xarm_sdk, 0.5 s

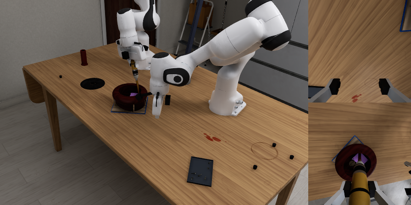R 385 -18 222, -4 21 -98, 0 98 21, 30. L 467 276 114, 0 0 -100, -76 -66 0, 71. Camera 1236 1090 859, -57 -63 -53, -75 66 3
right.set_servo_cartesian([384.6, -18.2, 222.3, 167.6, -2.2, -179.6])
right.set_gripper_position(314)
left.set_servo_cartesian([467.4, 276.1, 113.8, -179.8, 0.0, -49.1])
left.set_gripper_position(750)

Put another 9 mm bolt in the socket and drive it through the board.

right.set_servo_cartesian([384.3, -20.9, 221.3, 170.2, -2.3, -179.6])
right.set_gripper_position(0)
left.set_servo_cartesian([467.4, 276.1, 113.9, -179.8, -0.1, -49.1])
